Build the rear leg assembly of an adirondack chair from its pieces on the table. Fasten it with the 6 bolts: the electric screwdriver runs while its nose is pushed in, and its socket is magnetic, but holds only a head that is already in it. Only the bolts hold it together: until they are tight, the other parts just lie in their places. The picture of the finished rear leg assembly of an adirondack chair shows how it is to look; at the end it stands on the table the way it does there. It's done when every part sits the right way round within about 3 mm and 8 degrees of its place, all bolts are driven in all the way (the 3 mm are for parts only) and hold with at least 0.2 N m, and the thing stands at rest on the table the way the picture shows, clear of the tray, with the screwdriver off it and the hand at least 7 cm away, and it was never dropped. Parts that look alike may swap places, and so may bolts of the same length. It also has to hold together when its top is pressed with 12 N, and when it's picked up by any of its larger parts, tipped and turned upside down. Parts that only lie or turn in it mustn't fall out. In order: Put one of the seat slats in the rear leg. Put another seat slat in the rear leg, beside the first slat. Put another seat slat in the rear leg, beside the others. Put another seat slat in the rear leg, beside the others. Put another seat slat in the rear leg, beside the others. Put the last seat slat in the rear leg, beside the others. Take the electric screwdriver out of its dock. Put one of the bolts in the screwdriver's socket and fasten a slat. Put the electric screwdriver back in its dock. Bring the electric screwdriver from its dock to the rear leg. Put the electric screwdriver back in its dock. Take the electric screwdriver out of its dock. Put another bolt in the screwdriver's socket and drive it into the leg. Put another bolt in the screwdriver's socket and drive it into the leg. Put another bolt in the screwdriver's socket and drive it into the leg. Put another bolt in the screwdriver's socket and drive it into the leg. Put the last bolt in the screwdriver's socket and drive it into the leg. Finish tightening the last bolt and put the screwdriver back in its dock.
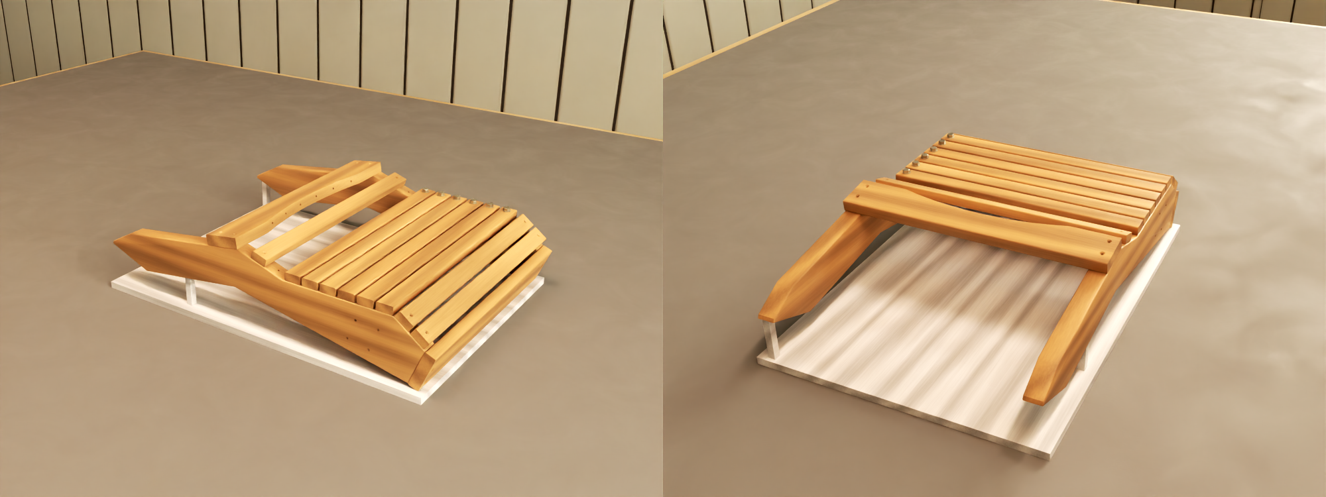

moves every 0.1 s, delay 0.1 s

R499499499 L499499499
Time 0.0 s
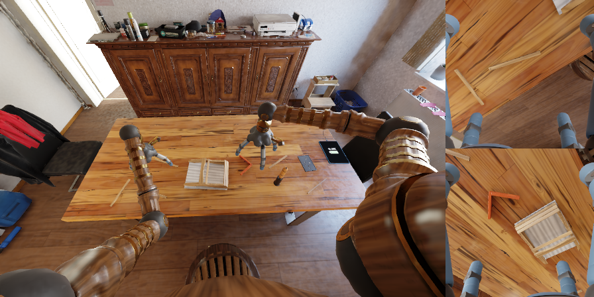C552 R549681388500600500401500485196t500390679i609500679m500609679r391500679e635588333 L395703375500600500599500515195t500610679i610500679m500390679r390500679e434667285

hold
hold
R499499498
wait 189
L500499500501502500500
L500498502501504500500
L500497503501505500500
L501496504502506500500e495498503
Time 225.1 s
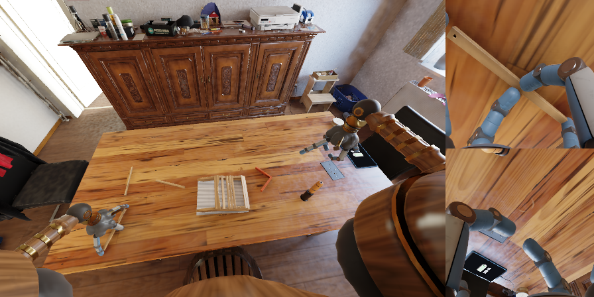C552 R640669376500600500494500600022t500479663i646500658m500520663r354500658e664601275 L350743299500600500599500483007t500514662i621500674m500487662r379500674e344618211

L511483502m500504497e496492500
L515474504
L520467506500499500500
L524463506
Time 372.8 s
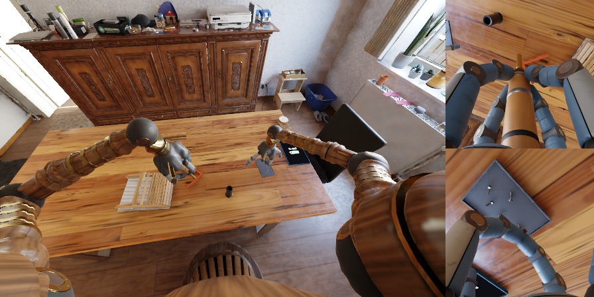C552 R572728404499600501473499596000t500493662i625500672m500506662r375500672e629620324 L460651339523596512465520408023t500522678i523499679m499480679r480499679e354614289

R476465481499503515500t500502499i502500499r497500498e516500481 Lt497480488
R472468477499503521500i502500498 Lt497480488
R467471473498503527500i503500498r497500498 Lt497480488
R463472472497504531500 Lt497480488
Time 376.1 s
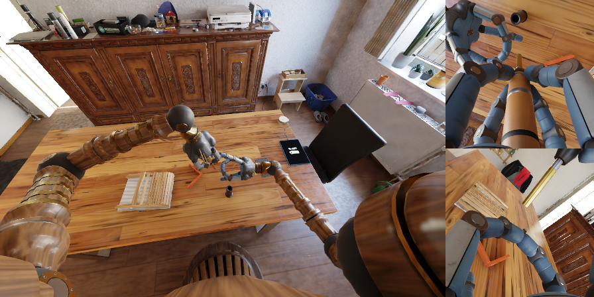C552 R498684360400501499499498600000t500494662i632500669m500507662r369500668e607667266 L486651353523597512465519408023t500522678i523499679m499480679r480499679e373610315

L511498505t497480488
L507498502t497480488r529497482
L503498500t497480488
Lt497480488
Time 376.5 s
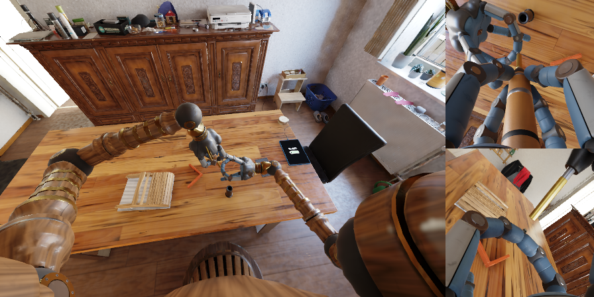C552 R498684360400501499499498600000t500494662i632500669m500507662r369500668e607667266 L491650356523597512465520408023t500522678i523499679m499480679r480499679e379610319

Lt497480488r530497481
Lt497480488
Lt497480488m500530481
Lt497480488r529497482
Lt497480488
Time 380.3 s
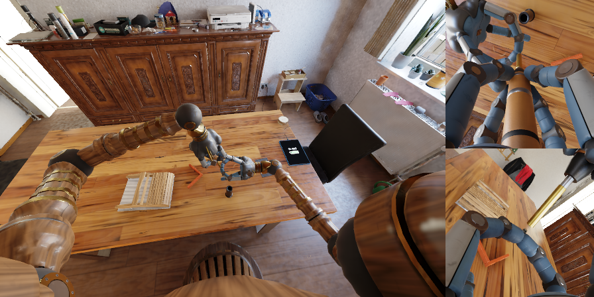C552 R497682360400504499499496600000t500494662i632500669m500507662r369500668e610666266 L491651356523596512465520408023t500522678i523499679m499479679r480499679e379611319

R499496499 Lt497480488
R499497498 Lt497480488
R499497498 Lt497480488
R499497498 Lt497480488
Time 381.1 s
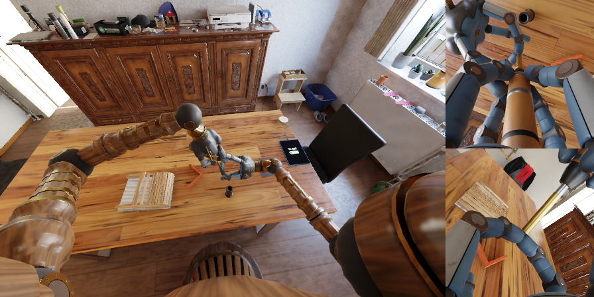C552 R497680359400505499499496600000t500494662i632500669m500507662r369500668e611665266 L491651356523597512465520408023t500522678i523499679m499480679r480499679e379611319

R500500499 Lt497480488
Lt497480488
R499498499 Lt497480488
R498496498m501498498 Lt497480488
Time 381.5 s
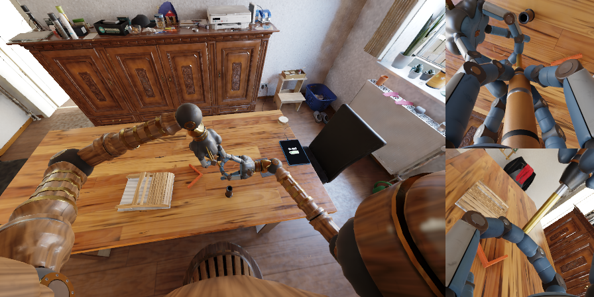C552 R497680359400505499499496600000t500494662i632500669m499507663r369500668e611665266 L491651356523597512465520408023t500522678i523499679m499479679r480499679e379611319

Lt497480488
Lt497480488
R500501499t500501499 Lt497480488
R500503500500498500500 Lt497480488
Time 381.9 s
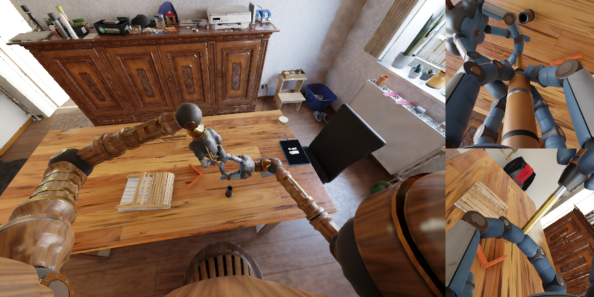C552 R497679359400505499499496600000t500494662i632500669m500507662r369500668e612665266 L490651356523597512465520408023t500522678i523499679m499480679r480499679e379610319

R500502500500492499500e491502518 Lt497480488
R500500500500487499500 Lt497480488
R499497500499490499500 Lt497480488r529497482
R498495499 Lt497480488m500530481
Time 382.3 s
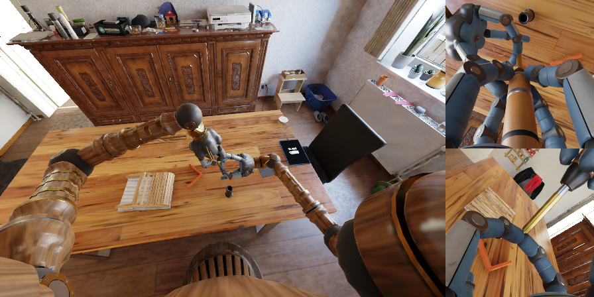C552 R497680359401506486486496599000t500494662i632500669m501508663r369500668e609665273 L491651356523597512465520408023t500522678i523499679m499480679r480499679e379611319

R499495497500499500500m500497498 Lt497480488
Lt497480488r528497483
R499500498 Lt497480488
R500503500 Lt497480488r529497482
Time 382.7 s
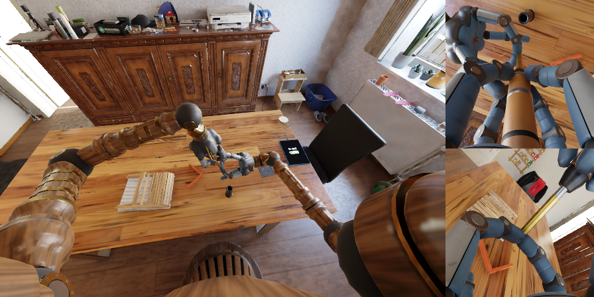C552 R497679359402506484484497599000t500494662i632500669m500508663r369500668e610664276 L491651356523597512465520408023t500522678i523499679m499480679r480499679e379610319

R500504501500495500500 Lt497480488m501531480
R500502500500488499500 Lt497480488m501530481
R499498500500488499500 Lt497480488
R498495500500494500500 Lt497480488
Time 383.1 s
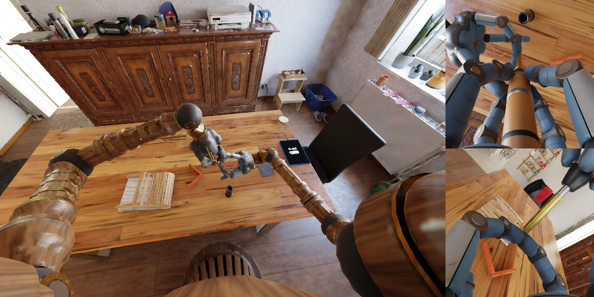C552 R497680359404507473473497596000t500494662i632500669m500508663r369500668e609663283 L491651356523597512465520408023t500522678i523499679m499480679r480499679e379611319

R498495498500498500500 Lt497480488
R498496497m501496497 Lt497480488
R499498498 Lt497480488
R500502499 Lt497480488r528496483
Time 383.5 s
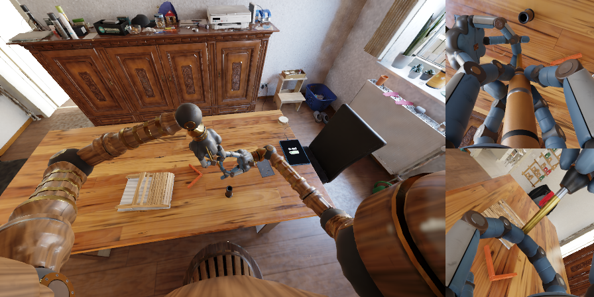C552 R497679359405507469469497595000t500494662i632500669m500508663r369500668e609661287 L490651356523597512465520408023t500522678i523499679m499480679r480499679e379610319

R500504500500497500500 Lt497480488
R500503500499490500500m500496497 Lt497480488r529497482
R499499500499487499500 Lt497480488
R498496500500492499500t500501500m499496497 Lt497480488
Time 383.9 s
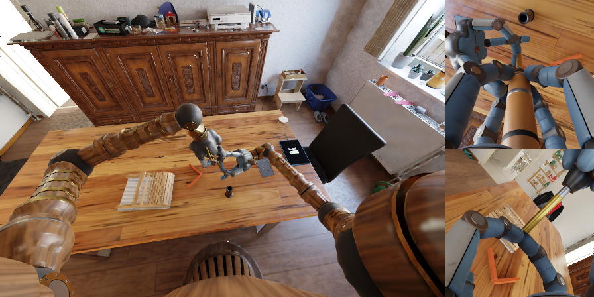C552 R497680359408506460460498592000t500494662i632500669m501508663r369500668e608660293 L491651356523597512465520408023t500522678i523499679m499480679r480499679e379611319

R498495498 Lt497480488
R498496497t500500501 Lt497480488
Lt497480488
R500502498 Lt497480488r528496483
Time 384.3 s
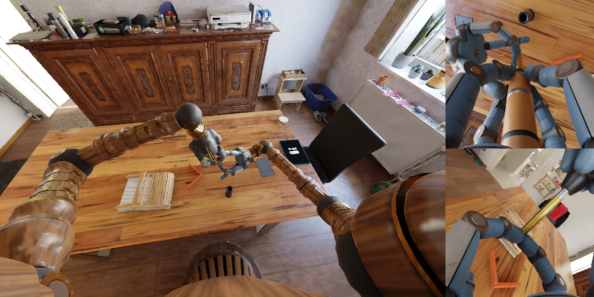C552 R497679359410507456456498590000t500494662i632500669m500508663r369500668e608657298 L490651356523597512465520408023t500522678i523499679m499480679r480499679e379610318

R500504500500497500500 Lt497480488
R499503500499489499500e493486534 Lt497480488r529497482
R498499500499486499500 Lt497480488
R498496500500492500500t500500499 Lt497480488
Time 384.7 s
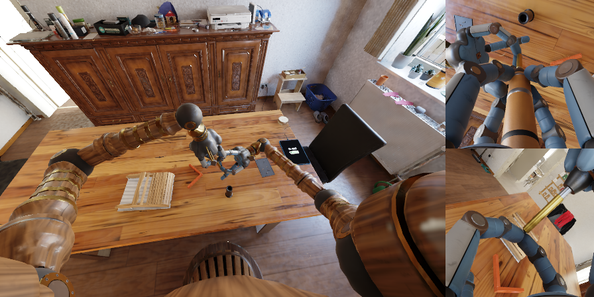C552 R497680359415507447447499585000t500494663i632500669m500508663r369500668e606655304 L491651356523597512465520408023t500522678i523499679m499480679r480499679e379610319

R498495498 Lt497480488
R499495496m500495496 Lt497480488
R500498497 Lt497480488
R500502499t500501500m501496497 Lt497480488i467497478
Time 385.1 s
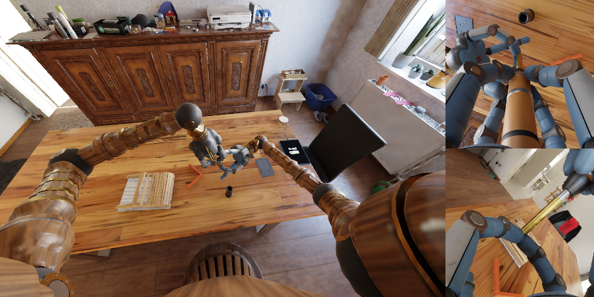C552 R497679359418507444443499583000t500493662i632500669m500507663r369500668e605653309 L491650356523597512465520408023t500522678i523499679m499480679r480499679e379610319

R500504500500497500500 Lt497480488
R500502500500489499500 Lt497480488
R498498500500486499500m499496497 Lt497480488
R497496500500492499500 Lt497480488
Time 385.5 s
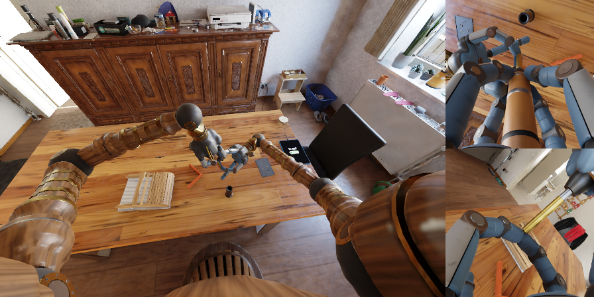C552 R497680359424507435435500576000t500493662i632500669m501507663r369500668e602651314 L491651356523597512465520408023t500522678i523499679m499479679r480499679e379611319

R498495498 Lt497480488
R499496497500500500500 Lt497480488
R500498498 Lt497480488r528496483
R500502499m501495496e497496507 Lt497480488
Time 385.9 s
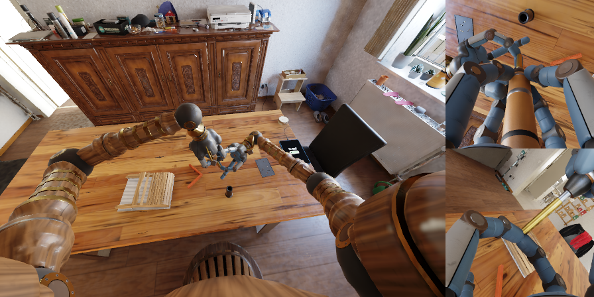C552 R497679359427507432432500573000t500493662i632500669m499507663r369500668e600648319 L491650355523597512465520408023t500522678i523499679m499479679r479499679e379610318

R500504500500497500500 Lt497480488
R499503500500489499500 Lt497480488r529497482
R498500500499486499500 Lt497480488
R497496499 Lt497480488i467498478
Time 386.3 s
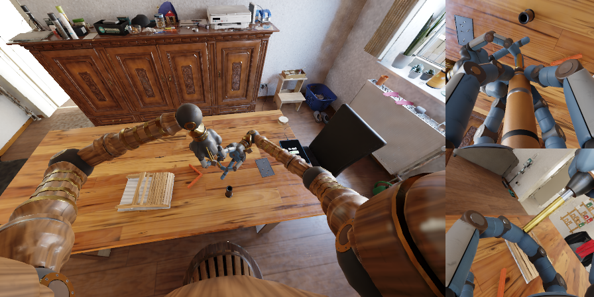C552 R497680359434507425425501566000t500493663i632500669m501507663r369500668e597645324 L491651356523597512465520408023t500522678i523499679m499479679r479499679e379611318

R498495498500497500500 Lt497480488
R500495497501499500500t500501500 Lt497480488
R500498498 Lt497480488
R500501499 Lt497480488
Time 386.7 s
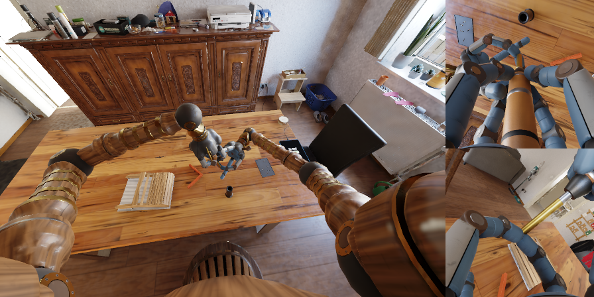C552 R497679359438507422422501562000t500493663i632500669m500507663r369500668e593643328 L491651355523597512465520408023t500522678i523499679m499479679r479499679e379610318

R501504499 Lt497480488
R500507499499500501500 Lt497480488
R500508498498500503500 Lt497480488
R499510498499500503500 Lt497480488
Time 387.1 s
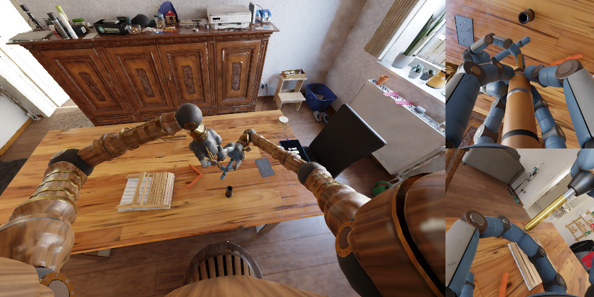C552 R497681359438505422422501562000t500493663i632500669m501508663r369500668e592643328 L491651355523597512465520408023t500522678i523499679m499479679r479499679e379611318

R499510498499500502500 Lt497480488
R499505498t500502498m500498499 Lt497480488
Lt497480488
Lt497480488
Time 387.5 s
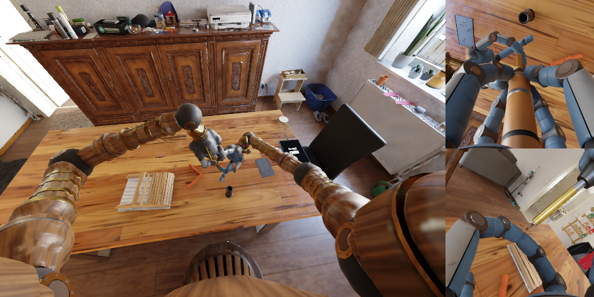C552 R497685359438502422422499562000t500493663i632500669m500506662r369500668e588645328 L491651355523596512465520408023t500522678i523499679m499479679r480499679e379611318

Lt497480488
Lt497480488
Lt497480488
Lt497480488
Lt497480488
Lt497480488
Lt497480488
Lt497480488
Lt497480488
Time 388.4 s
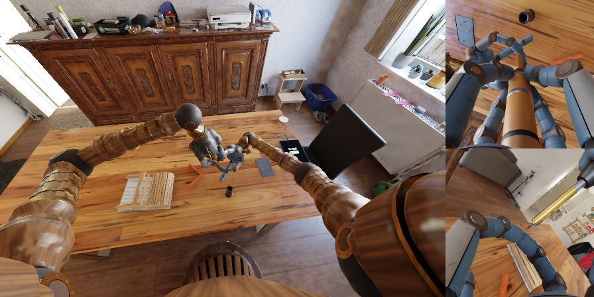C552 R497685359438502422422499562000t500493663i632500669m500506662r369500668e589645328 L491651355523596512465520408023t500522678i523499679m499479679r480499679e379611318

Lt497480488
Lt497480488
Lt497480488
Lt497480488
Lt497480488
Lt497480488
Lt497480488
Lt497480488
Lt497480488
Lt497480488
Lt497480488
Lt497480488
Lt497480488
Lt497480488
Lt497480488
Lt497480488
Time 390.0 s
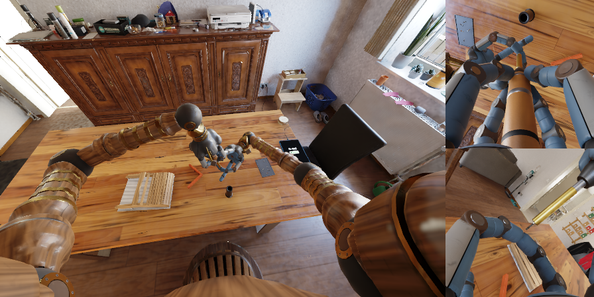C552 R497685359438502422422499562000t500493663i632500669m500506662r369500668e589645328 L491651355523596512465520408023t500522678i523499679m499479679r480499679e379611318

Lt497480488
Lt497480488m500530481
Lt497480488
Rt500500499i502500498m500500499r498500499 Lt497480488
Rt500494500i508500494m500506501r492500495 Lt497480488
Rt500490500i513500490m500511501r488500491 Lt497480488
Rt500490500i511500491m500511501r489500491 Lt497480488
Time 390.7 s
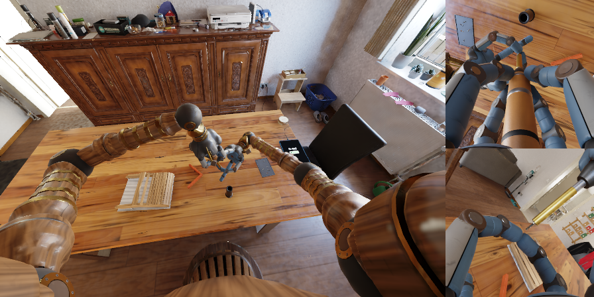C552 R497685359438502422422499562000t500490662i636500665m500509662r363500665e589645328 L491651355523596512465520408023t500522678i523499679m499479679r479499679e379611318

Ri507500494 Lt497480488
Lt497480488
Lt497480488
Lt497480488
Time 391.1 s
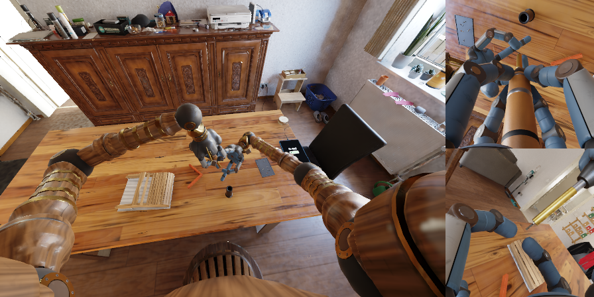C552 R497685359438502422422499562017t500482662i645500658m500518663r354500658e589645328 L491651355523596512465520408023t500522678i523499679m499479679r479499679e379611318

Lt497480488
Lt497480488
Lt497480488
Lt497480488
Lt497480488
Lt497480488
Lt497480488
Lt497480488
Lt497480488
Lt497480488m501530481
Lt497480488
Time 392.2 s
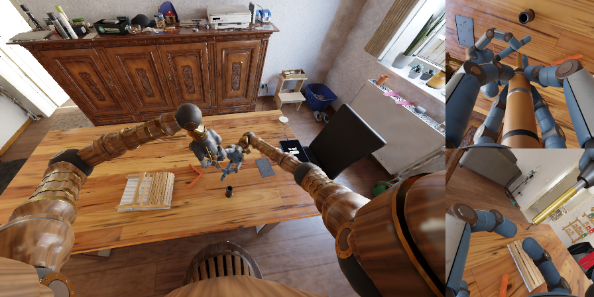C552 R497685359438502422422499562017t500482662i645500658m500518663r354500658e589645328 L491651355523596512465520408023t500522678i523499679m499479679r479499679e379611318

Lt497480488r529496482
Lt497480488
Lt497480488
Lt497480488
Lt497480488
Lt497480488
Lt497480488r529497482
Lt497480488
Lt497480488
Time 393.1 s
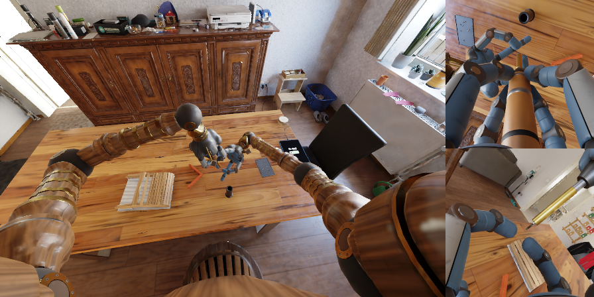C552 R497685359438502422422499562017t500482662i645500658m500518663r354500658e589645328 L491651355523596512465520408023t500522678i523499679m499479679r480499679e379611318

Lt497480488
Lt497480488
Lt497480488
Lt497480488
Lt497480488
Lt497480488
Lt497480488
Lt497480488
Lt497480488m500530481
Lt497480488
Lt497480488
Lt497480488
Lt497480488
Lt497480488
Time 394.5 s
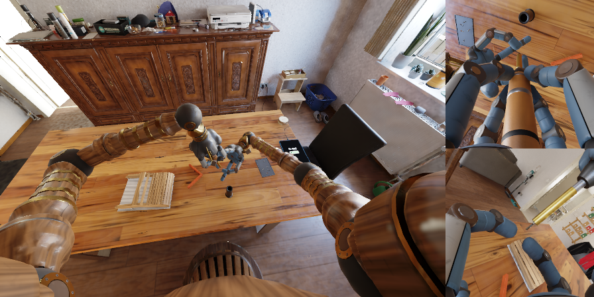C552 R497685359438502422422499562017t500482662i645500658m500518663r354500658e589645328 L491651355523596512465520408023t500522678i523499679m499479679r479499679e379611318

Lt497480488
Lt497480488
Lt497480488
Lt497480488
Lt497480488
Lt497480488
Lt497480488
Lt497480488
Lt497480488
Lt497480488
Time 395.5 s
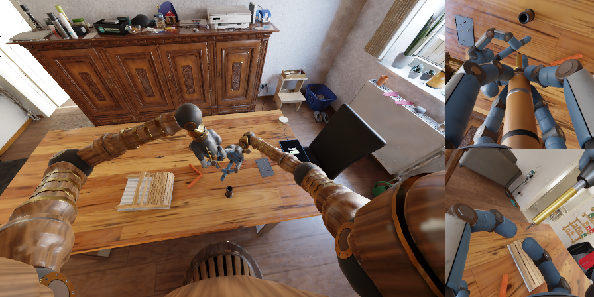C552 R497685359438502422422499562017t500482662i645500658m500518663r354500658e589645328 L491651355523596512465520408023t500522678i523499679m499479679r479499679e379611318

Lt497480488
Lt497480488
Lt497480488
Lt497480488
Lt497480488
Lt497480488
Lt497480488
Lt497480488
Lt497480488
Lt497480488
Lt497480488
Lt497480488
Lt497480488
Lt497480488
Lt497480488
Lt497480488
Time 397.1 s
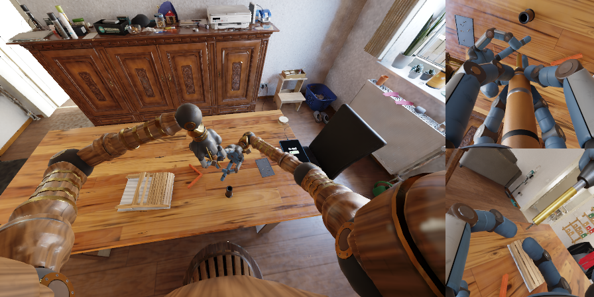C552 R497685359438502422422499562017t500482662i645500658m500518663r354500658e589645328 L491651355523596512465520408023t500522678i523499679m499479679r479499679e379611318

Lt497480488
Lt497480488
R501499499 Lt497480488
R503499502 Lt497480488
R506499505501500501500 Lt497480488
R510500509503500501500 Lt497480488
R515501513507500501500t500503500m500497500e500487513 Lt497480488
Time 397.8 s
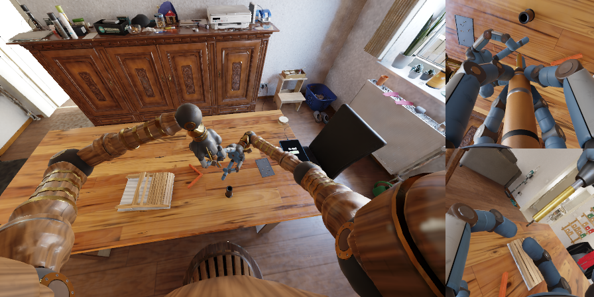C552 R500685362438503422422498562017t500482662i645500658m500518663r354500658e588643330 L491651356523596512465520408023t500522678i523499679m499479679r479499679e379611318

R522504516516499502500t500501499m500499499 Lt497480488
R529508517525497504500t500503498i496500503m500495497r504500503 Lt497480488
R534512517534494505500t500504497i493500506m500493495r508500506e523483506 L498499499t497480488
R536515515541490505500t500504498i492500506m500493496r508500506 L495501499500500501500t497480488
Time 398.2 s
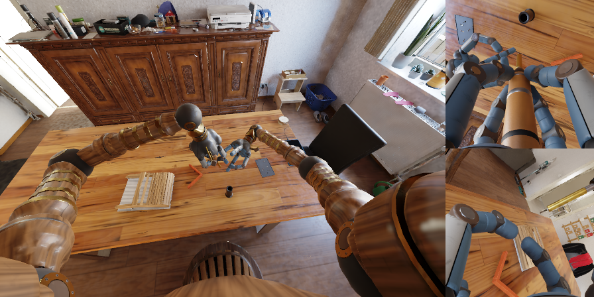C552 R510689368439522424421476556011t500484661i643500659m500515661r357500659e593639332 L491651355523596512465520408023t500522678i523499679m499479679r479499679e379611318

R538517514545486505500i492500506r508500506e535484496 L487504501500501501500t497480488
R539517514545482504500t500502500i492500506r508500506 L478508503500502502500t497480488
R539516514543477501500i492500505m500498500r508500505e533484492 L468512506499504503500t497480488i467499478
R537515515542474499500i492500505r508500505 L459516508499504503500t497480488
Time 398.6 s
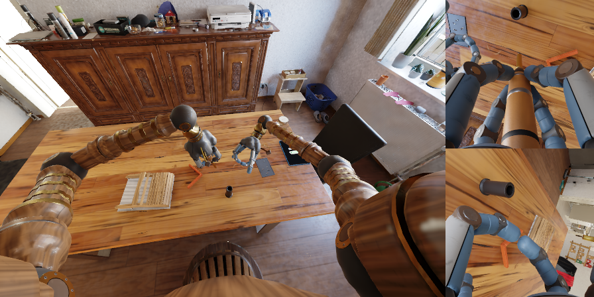C552 R527698376452564440416446509002t500488660i634500667m500509658r367500667e608633329 L483654357521597512463519409023t500522678i523499679m499479679r480499679e375611315

R537516515540471497500t500501499i492500505r508500505e530484490 L453518509499504504500t497480488e474497477
R538517514537469494500t500497503i513500491m500506505r487500491 L451519509499505504500t497480488
R539518514533468491500r485500490 L451519509499505504500t497480488
R537520513530467489500i514500490r486500490e522484493 L450520508499505504500t497480488e479496478
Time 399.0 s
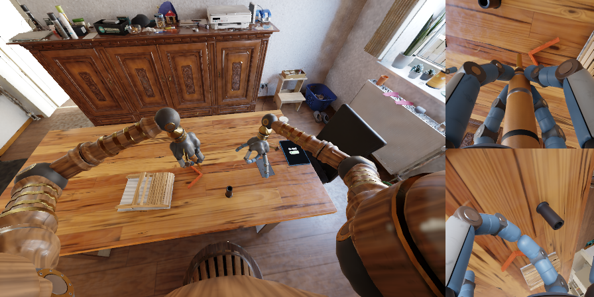C552 R546707385477593471426464443004t500487661i634500666m500511660r366500666e623626324 L463663362517598509455515412023t500522678i523499679m499479679r479499679e364611305

R534523511524468489500i508500494r492500494 L449520508499505505500t497480488
R531526510517470491500 L449519508499504505500t497480488
R528529510511473494500 L450518509499504504500t497480488m501531480e485494483
R526530509506475497500 L451518509499505504500t497480488
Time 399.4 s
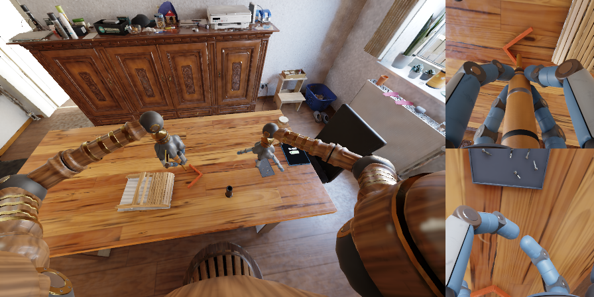C552 R561718392498600497462496408009t500485663i646500658m500514663r354500658e632621320 L440673366511599506448511415023t500522678i523499679m499479679r480499679e355610294

R525532508502477499500 L452518509499505504500t497480488i467498478m500530481
R524532508501479499500 L453519508499505504500t497480488e491494490
R521529507501481500500 L454519507499504504500t497480488
R518524506501485500500 L455518506499504504500t497480488
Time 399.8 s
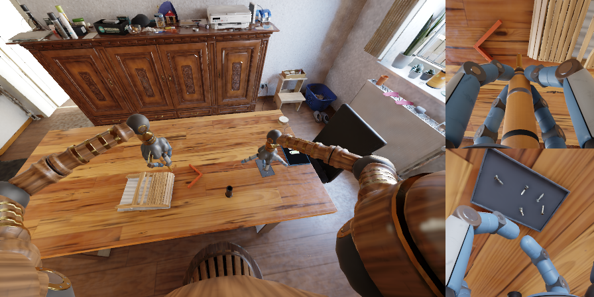C552 R572732396500600499496499400009t500485663i646500658m500514663r354500658e632620320 L419681369507600503441506420023t500522678i523499679m499479679r480499679e349607287

R513517505501490500500 L460517505499504504500t497480488
R509510502501493500500e494499505 L465517505499503504500t497480488e498496498
R505504500 L471517505499503503500t497480488
L475515505500503502500t497480488
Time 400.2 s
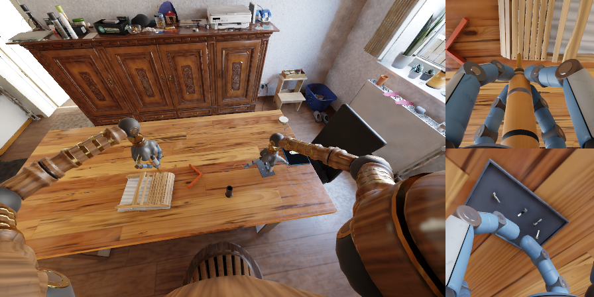C552 R577740398500600500511500401009t500485663i646500658m500514663r354500658e630622321 L402691372502600500436501423023t500522678i523499679m499479679r480499679e347607283

L479513503500502502500t497480488
L482509501500501502500t497480488
L488506501500501501500t497480488
L492504501500501501500t497480488
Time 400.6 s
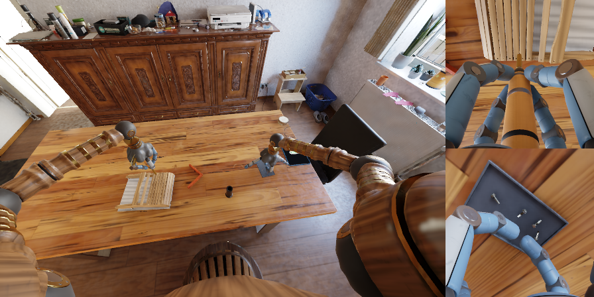C552 R577740398500600500511500401009t500485663i646500658m500514663r354500658e630621321 L393697374500600499434499425023t500522678i523499679m499479679r480499679e347607282

Lt497480488
Lt497480488
Lt497480488
Lt497480488
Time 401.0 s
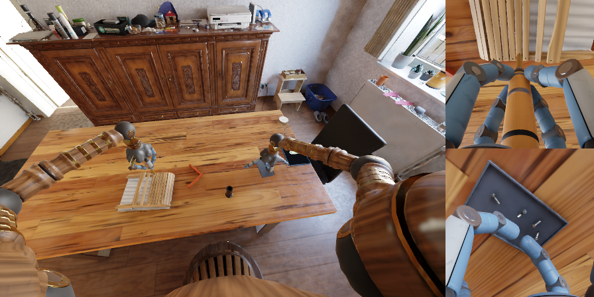C552 R577740398500600500511500401009t500485663i646500658m500514663r354500658e630621321 L391698374499600499433499426023t500522678i523499679m499479679r480499679e347608282

Lt497480488
Lt497480488
Lt497480488
Lt497480488
Lt497480488
Lt497480488
Lt497480488
Lt497480488
Lt497480488
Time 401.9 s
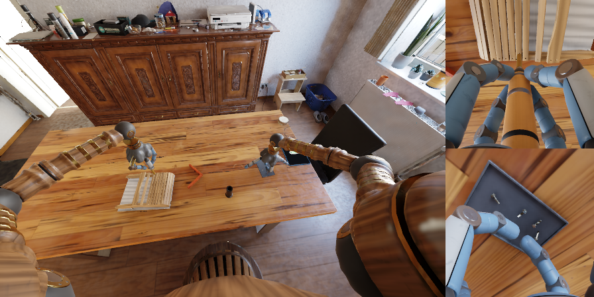C552 R577740398500600500511500401009t500485663i646500658m500514663r354500658e630622321 L391698374499600499433499425023t500522678i523499679m499479679r480499679e347608282

Lt497480488
Lt497480488
Lt497480488
Lt497480488
Lt497480488
Lt497480488
Lt497480488
Lt497480488m501531480
Lt497480488
Lt497480488
Lt497480488m500530481
Lt497480488
Lt497480488
Lt497480488
Lt497480488m501531480
Lt497480488
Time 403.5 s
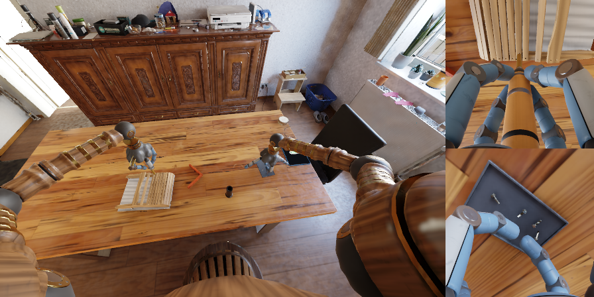C552 R577740398500600500511500401009t500485663i646500658m500514663r354500658e630622321 L391698374499600499433499425023t500522678i523499679m499479679r480499679e347608282

L498499501t497480488
L496499503t497480488m500530481
L494500505t497480488
L492500506t497480488
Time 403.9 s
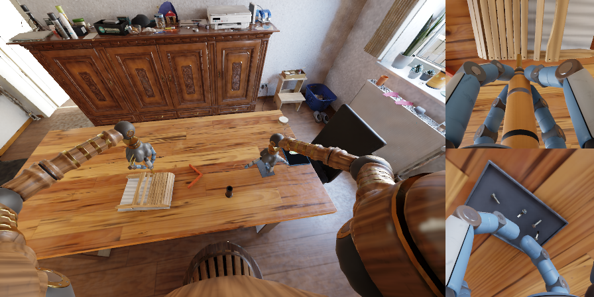C552 R577740398500600500511500401009t500485663i646500658m500514663r354500658e630622321 L390698375499600499433499425023t500522678i523499679m499479679r480499679e347608283

L493500506t497480488m501531480e502497507
L494501505t497480488
L496502503t497480488
L499502500t497480488m500530481r529498482
